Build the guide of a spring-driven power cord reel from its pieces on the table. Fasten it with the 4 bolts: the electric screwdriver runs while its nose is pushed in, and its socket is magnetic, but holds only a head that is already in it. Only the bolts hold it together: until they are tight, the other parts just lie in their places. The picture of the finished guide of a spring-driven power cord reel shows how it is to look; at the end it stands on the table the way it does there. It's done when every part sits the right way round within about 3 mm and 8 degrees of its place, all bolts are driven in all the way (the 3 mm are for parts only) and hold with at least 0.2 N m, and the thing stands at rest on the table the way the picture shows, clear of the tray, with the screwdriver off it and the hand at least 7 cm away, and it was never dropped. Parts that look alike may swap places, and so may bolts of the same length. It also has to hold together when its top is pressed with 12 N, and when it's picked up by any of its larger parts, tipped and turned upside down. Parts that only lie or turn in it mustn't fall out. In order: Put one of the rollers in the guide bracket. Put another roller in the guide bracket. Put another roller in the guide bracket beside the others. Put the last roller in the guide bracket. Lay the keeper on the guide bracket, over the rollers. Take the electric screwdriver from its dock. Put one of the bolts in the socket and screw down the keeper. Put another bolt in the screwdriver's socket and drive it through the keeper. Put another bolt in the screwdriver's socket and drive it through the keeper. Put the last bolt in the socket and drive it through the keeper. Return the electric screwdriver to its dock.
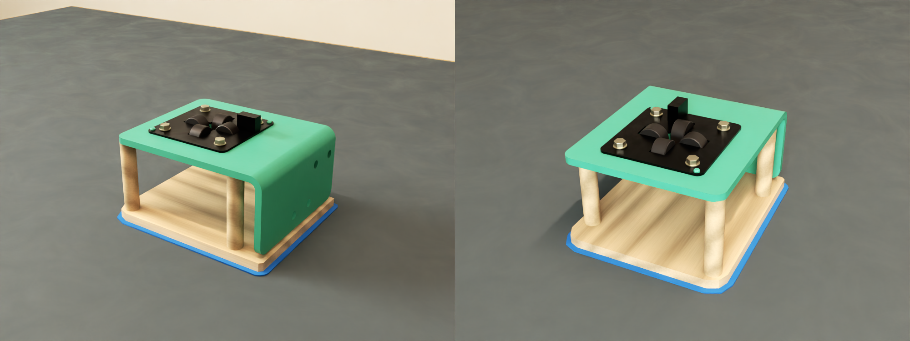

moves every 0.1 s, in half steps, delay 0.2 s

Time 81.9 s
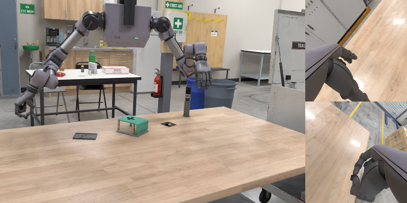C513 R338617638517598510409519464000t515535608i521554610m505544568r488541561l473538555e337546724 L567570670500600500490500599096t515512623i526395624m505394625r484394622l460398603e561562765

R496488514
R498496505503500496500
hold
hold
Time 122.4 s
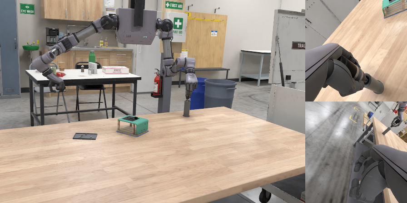C513 R349609740499600500595501531007t515531608i522562609m505543574r489540566l473538559e342535803 L563596751500600500492500600026t515472624i522431625m505432625r488457556l472460551e534576845

L502420499
L500428500
L500448500
L500468500
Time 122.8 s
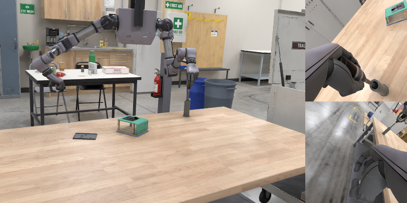C513 R349609740499600500595501531007t515531608i522562609m505543574r489540566l473538559e342535803 L563579751500600500492500600026t515472624i522431625m505432625r488457556l472460551e538574838

L498484501
hold
hold
hold
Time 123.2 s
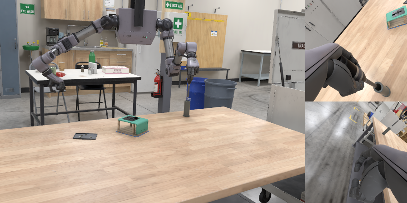C513 R349609740499600500595501531007t515531608i522562609m505543574r489540566l473538559e342535803 L563574751500600500492500600026t515472624i522431625m505432625r488457556l472460551e539573836

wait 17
Rt500501500i500499500 L500496500
R501500497500506500500 L490496498497506499500
R503502496500516500500t501505498i500496498m500500499l500500499 L477494494492514498500
R503506494500530500500t501509496i499492496m500500497r500500497l500500497 L453490489485526497500
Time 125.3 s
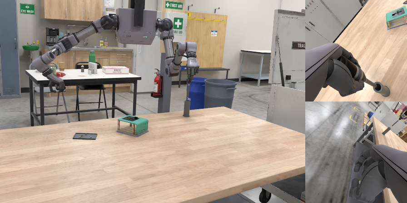C513 R349609739499600500595501530006t516532608i522561609m505543574r489540566l473538559e342534803 L562573751500600499493501600026t515472624i522431625m505432625r488457556l472460551e539573836

R506508490502544499500t501513494i499488494 L432486486478540498500
R508508485502554499500t501511496m500500497r500500497 L416484483473550501500
R509510482500562500500t499495504i500505504m500500503r500500502l500500502 L410482480470556502500
R509510482500564500500t499493504r500500503l500500503 L407480479467558506500
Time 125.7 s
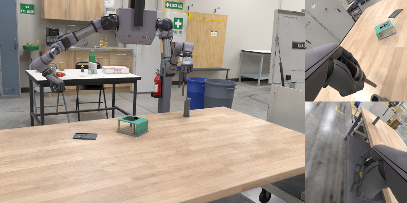C513 R350611737499600502600501500000t516541604i521552605m505543571r489540563l473538557e339531806 L549571748499599484520515597026t515472624i522432625m505432625r488457556l472460551e530575837

R509510482500566500500 L407480479466560509500
R509510482500564500500 L411480481469558514500
R511510483502566499500 L408482481470560516500m500513495
R510510481502566499500 L407484479472560519500t505469488i499516495
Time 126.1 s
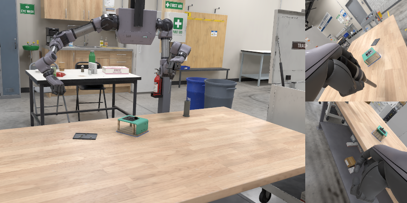C513 R352613734500600503589501455001t515535608i522558610m505543574r489540566l473538559e334524810 L529567743483592465556538574026t515472624i522432625m505432625r488457556l472460551e527576838

R509512482500566500500 L405482475474560523500
R509514482499566498500 L412484474479558525500
R511512483499566498500 L422486476483552523500
R511510483497564499500 L441488482488540520500
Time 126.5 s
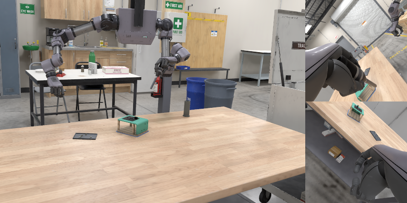C513 R354615730502600504558502418002t515534608i522558610m505543575r489540566l473538559e333523815 L508564738455581462573558536026t515472624i522432625m505432625r488457556l472460551e526574831

R511510483497564499500 L461490487492526515500t504469488
R511512483497566499500 L480494492498514508500
R510512481500568500500 L494496497499506503500
R509512482500564500500
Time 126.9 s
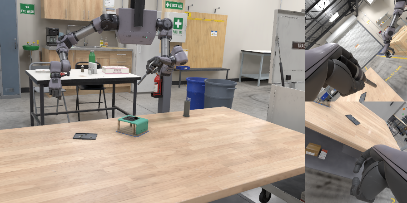C513 R356617726505600502513501401002t515534608i522558610m505543575r489540566l473538559e339537824 L498561735439573469572568517026t515472624i522432625m505432625r488457556l472460551e524571823

R509510482498566501500
R509510484498566501500
R509510484500566500500
R509510482500568500500
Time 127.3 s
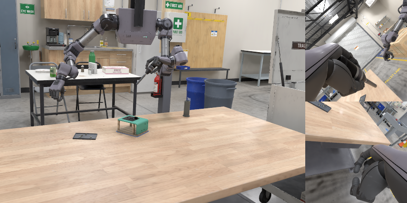C513 R358619723506600499467501406002t515534608i522558610m505543575r489540566l473538559e352553826 L498561735439573469572568516026t515472624i522432625m505432625r488457556l472460551e524571823

R510510481498566501500
R510510481498566501500 Lt503469487
R511512483500566500500
R511512483500564500500
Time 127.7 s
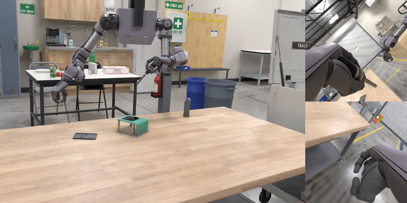C513 R360621719506600495426501433002t515534608i522558610m505543575r489540566l473538559e369565820 L498561735439573469572568517026t515472624i522432625m505432625r488457556l472460551e524571823

R511510483501566502500 Lt504469488
R511510483501568502500
R511510483500566500500
R510510485498562501500
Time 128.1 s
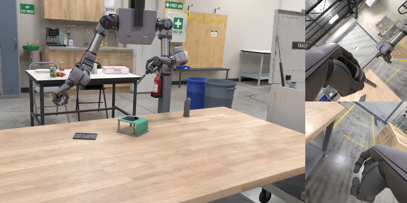C513 R362624715504600492403502474002t515534608i522558610m505543575r489540566l473538559e384570808 L498561735439573469572568517026t515472624i522432625m505432625r488457556l472460551e524571823

R510510488499556503500
R508508489501542502500
R506504490500528500500
R502502495500516500500
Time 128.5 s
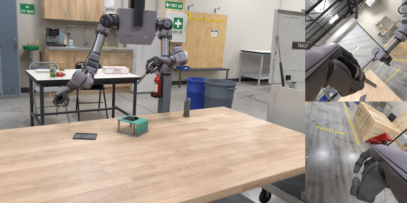C513 R363626712500599490401501514002t515534608i522558610m505543575r489540566l473538559e393569796 L498561735439573469572568517026t515472624i522432625m505432625r488457556l472460551e524571823

hold
hold
hold
hold
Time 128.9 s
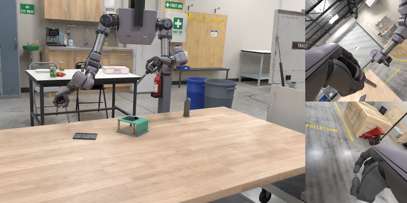C513 R364626711499599490402501521002t515534608i522558610m505543575r489540566l473538559e395569793 L498561735439573469572568516026t515472624i522432625m505432625r488457556l472460551e524571823

hold
B505502500
B513505500
B523509500
B532512500
B541515500
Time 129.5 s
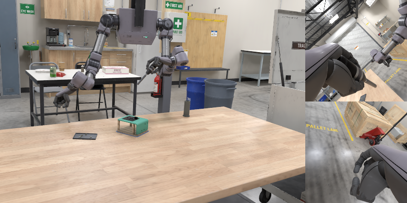C513 R366626708499599490402501521002t515534608i522558610m505543575r489540566l473538559e398569789 L501562731439573469572568517026t515472624i522432625m505432625r488457556l472460551e527571819

B547518500
B554521500
B559522500
B561523500
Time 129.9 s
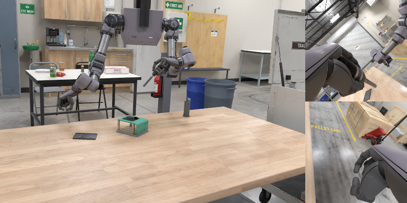C513 R379626690499599490402501521002t515534608i522558610m505543575r489540566l473538559e410569771 L513562714439573469572568517026t515472624i522432625m505432625r488457556l472460551e540571801

B564524500
B564525500
R504500498 L502498499 B563524500
B562524499
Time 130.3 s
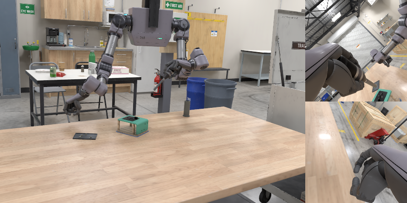C513 R396626666499599490402501521002t515534608i522558610m505543575r489540566l473538559e427569748 L530561690439573469572568516026t515472624i522432625m505432625r488457556l472460551e556571778

B559522499
B554520500
B548518500
B540515500
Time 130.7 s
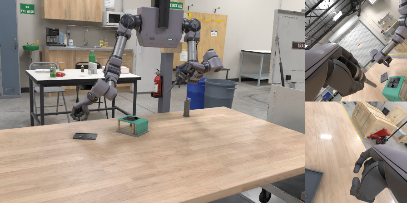C513 R411626644499599490402501521002t515534608i522558610m505543575r489540566l473538559e443569726 L546561668439573469572568516026t515472624i522432625m505432625r488457556l472460551e572571756

B533513500
B524509500
B514506500
hold
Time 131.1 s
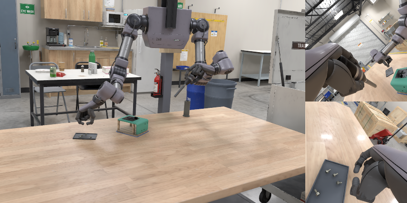C513 R421626631499599490402501521002t515534608i522558610m505543575r489540566l473538559e452569713 L555561655439573469572568516026t515472624i522432625m505432625r488457556l472460551e581571743

hold
hold
hold
hold
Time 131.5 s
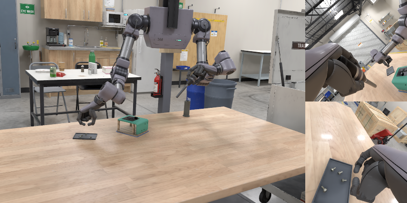C513 R421626631499599490402501521002t515534608i522558610m505543575r489540566l473538559e453569712 L555562654439573469572568516026t515472624i522432625m505432625r488457556l472460551e582571742

hold
hold
hold
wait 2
Lt505469487
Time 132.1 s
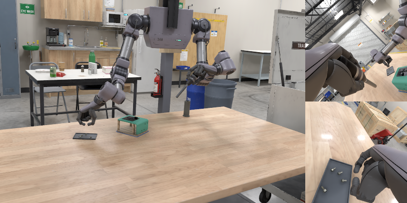C513 R421626631499599490402501521002t515534608i522558610m505543575r489540566l473538559e453569712 L555561654439573469572568516026t515472624i522432625m505432625r488457556l472460551e582571742

hold
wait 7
R500502500
R501508497 Lt503469487
R500514496
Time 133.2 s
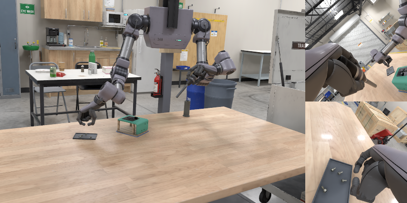C513 R421626631499599490402501521002t515534608i522558610m505543575r489540566l473538559e453569712 L555561654439573469572568516026t515472624i522432625m505432625r488457556l472460551e582571742

R501526493500498500500
R500534491
R500536491500498500500
R501532493
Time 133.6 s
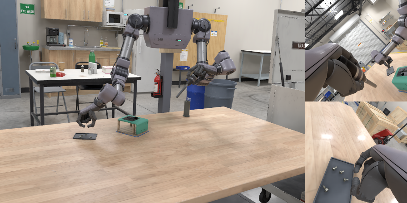C513 R421631630499600490402501520002t515534608i522558610m505543575r489540566l473538559e454568710 L555561654439573469572568516026t515472624i522432625m505432625r488457556l472460551e582571742

R500526496
R501520497
R500512500
R500506500
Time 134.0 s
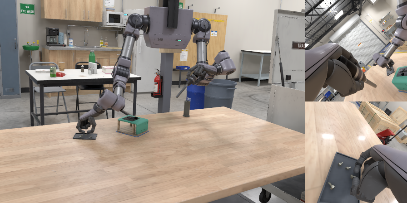C513 R421637628499600490402501519002t515534608i522558610m505543575r489540566l473538559e456567707 L555561654439573469572568516026t515472624i522432625m505432625r488457556l472460551e582571742

hold
Rt500503500i500498500
R501502497t500506500i499495500
Lt505469488m500512496
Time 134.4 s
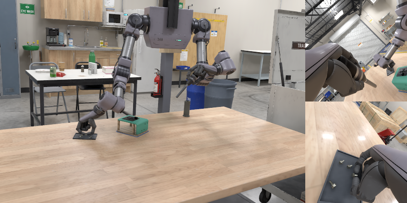C513 R421638628499600490402501519002t515534608i522558610m505543575r489540566l473538559e457567707 L555561654439573469572568516026t515472624i522432625m505432625r488457556l472460551e582571742

R500502500i499495500
Rt500503500i499495500
Rt500499500i500499500
Rt501502498i500498498m500500498r500500499l500500499
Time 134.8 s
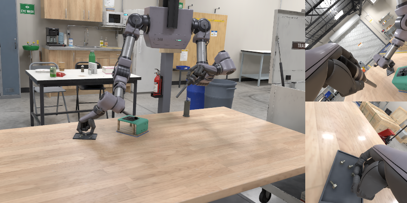C513 R421638628499599490402501519000t515540608i521553610m505543575r489540566l473538559e457567706 L555561654439573469572568516026t515472624i522432625m505432625r488457556l472460551e582571742

R501504502t501503497i500498497m500500497r500500497l500500497 Lt504469487
R501504502t501504498i500496498m500500497
Rm500500497r500500497
Rm500500497r500501498l500500498
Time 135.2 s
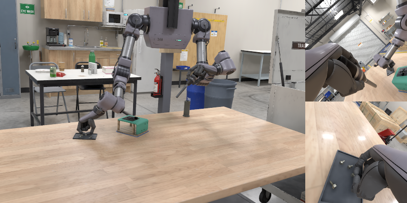C513 R421639628499599490402501519000t515540607i521552609m505544572r489540564l473538558e457567706 L555561654439573469572568516026t515472624i522432625m505432625r488457556l472460551e582571742

R503500501m500500497r500501498
R503496501m500500497r500501498l500501498
R500486500
R497476499t501504499l500501499
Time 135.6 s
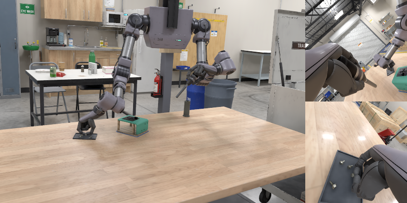C513 R421638628499600490402501519000t515540607i521552609m505544569r489541561l473538555e457567707 L555561654439573469572568516026t515472624i522432625m505432625r488457556l472460551e582571742

R497466499
R500462500 Lt503469487
R501466502
R500476500
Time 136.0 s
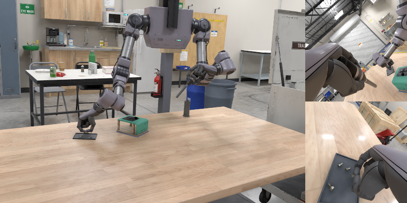C513 R421633628499599490402501519000t515540608i521552610m505544567r488541560l473539554e455568709 L555561654439573469572568516026t515472624i522432625m505432625r488457556l472460551e582571742

hold
hold
R500500500
Ri500496497
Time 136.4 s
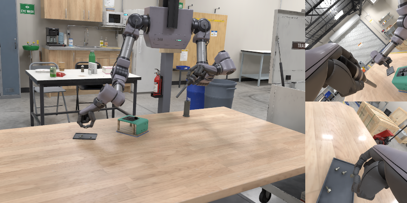C513 R421629628499599490402501519000t515541608i521552610m505544567r488541560l473539554e454568709 L555561654439573469572568516026t514472624i522432625m505432625r488457556l472460551e582571742

hold
hold
hold
hold
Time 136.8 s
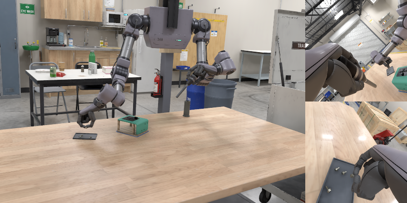C513 R421629629499600490402501519000t515541608i521552610m505544567r488541560l473539554e454568709 L555561654439573469572568516026t514472624i522432625m505432625r488457556l472460551e582571742

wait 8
Lt505469487
hold
hold
hold
hold
R504498498500498500500
R512496498498490496500
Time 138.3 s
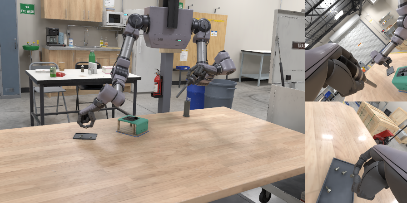C513 R421629629499600490402501519000t515541608i521552610m505544567r488541560l473539554e454568709 L555561654439573469572568516026t515472624i522432625m505432625r488457556l472460551e582571742

R527496499496482493500
R545492499496470488500
R562486497496456484500
R576482494499448480500
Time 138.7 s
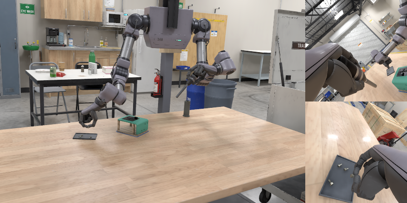C513 R427627628506599489400506506000t515541608i521552610m505544567r488541560l473539554e454570714 L555561654439573469572568516026t515472624i522432625m505432625r488457556l472460551e582571742

R585480494499442478500
R588480494501440477500
R588480494503440476500 L499500498
R588482494506440477500 L495512496497500504500
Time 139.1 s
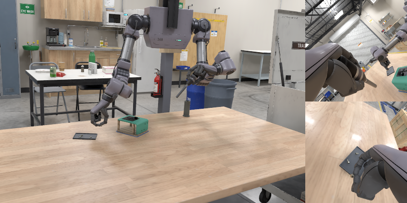C513 R445623627524597495408521466000t515541608i521552610m505544567r488541560l473539554e454572721 L555561654439573469572568516026t515472624i522432625m505432625r488457556l472460551e582571742

R588484494508440477500 L490526489496498509500
R591482493511438478500 L479548482492496515500t503469487
R590482491512438480500 L470566477488496520500
R590480491515440481500t502503499 L464578474485496524500
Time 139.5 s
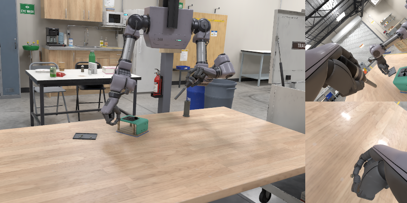C513 R464620627537592515436537432000t515541608i521552610m505544567r488541560l473539554e458572719 L553567652435568466567572515026t515472624i522432625m505432625r488457556l472460551e580572743

R591482493517442482500 L465582473486496525500
R596482492519440485500 L467580472488496524500
R591482493519440488500 L473566476488496520500
R593482492521440489500 L481552481491496516500m500513495
